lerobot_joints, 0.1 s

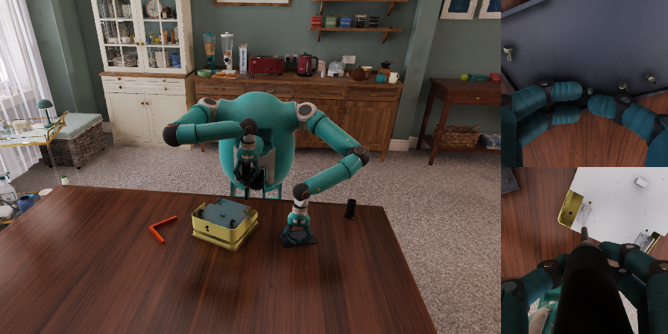R joints 92 36 -64 116 -86 99 4, 330 -16 235, -1 -3 -100, 9 -100 3, 22, tips 0 -20 146, 12 21 146, -12 17 147. L joints 63 57 -74 103 63 -69 -30, 451 207 5, 14 -2 -99, 8 100 -1, 5, tips 0 12 129, 12 -10 131, -12 -10 131. Torso joints 479. Base. Camera 1551 108 922, -89 -8 -46, -9 100 1
{"right_j1.pos": 92.5, "right_j2.pos": 36.3, "right_j3.pos": -63.9, "right_j4.pos": 116.2, "right_j5.pos": -86.4, "right_j6.pos": 98.8, "right_j7.pos": 3.9, "right_grip.pos": 17, "right_thumb_x.pos": 0.0, "right_thumb_y.pos": -19.5, "right_thumb_z.pos": 145.7, "right_index_x.pos": 11.5, "right_index_y.pos": 21.0, "right_index_z.pos": 146.3, "right_middle_x.pos": -11.5, "right_middle_y.pos": 17.1, "right_middle_z.pos": 146.5, "left_j1.pos": 63.3, "left_j2.pos": 56.7, "left_j3.pos": -73.9, "left_j4.pos": 103.4, "left_j5.pos": 63.1, "left_j6.pos": -68.7, "left_j7.pos": -30.2, "left_grip.pos": 4, "left_thumb_x.pos": 0.0, "left_thumb_y.pos": 11.6, "left_thumb_z.pos": 129.5, "left_index_x.pos": 11.5, "left_index_y.pos": -10.3, "left_index_z.pos": 130.7, "left_middle_x.pos": -11.5, "left_middle_y.pos": -10.4, "left_middle_z.pos": 130.6, "t1.pos": 478.8, "forward.pos": 0.0, "left.pos": 0.0, "turn_left.pos": 0.0}

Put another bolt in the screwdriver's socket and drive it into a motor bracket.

{"right_j1.pos": 92.5, "right_j2.pos": 36.3, "right_j3.pos": -63.8, "right_j4.pos": 116.2, "right_j5.pos": -86.3, "right_j6.pos": 98.9, "right_j7.pos": 3.9, "right_grip.pos": 5, "right_thumb_x.pos": 0.0, "right_thumb_y.pos": 11.0, "right_thumb_z.pos": 130.1, "right_index_x.pos": 11.5, "right_index_y.pos": -8.1, "right_index_z.pos": 131.4, "right_middle_x.pos": -11.5, "right_middle_y.pos": -3.6, "right_middle_z.pos": 137.6, "left_j1.pos": 63.3, "left_j2.pos": 56.6, "left_j3.pos": -73.9, "left_j4.pos": 103.2, "left_j5.pos": 63.1, "left_j6.pos": -68.6, "left_j7.pos": -30.3, "left_grip.pos": 4, "left_thumb_x.pos": 0.0, "left_thumb_y.pos": 11.9, "left_thumb_z.pos": 129.8, "left_index_x.pos": 11.5, "left_index_y.pos": -10.4, "left_index_z.pos": 130.7, "left_middle_x.pos": -11.5, "left_middle_y.pos": -9.8, "left_middle_z.pos": 130.9, "t1.pos": 478.9, "forward.pos": -0.1, "left.pos": 0.1, "turn_left.pos": 0.0}
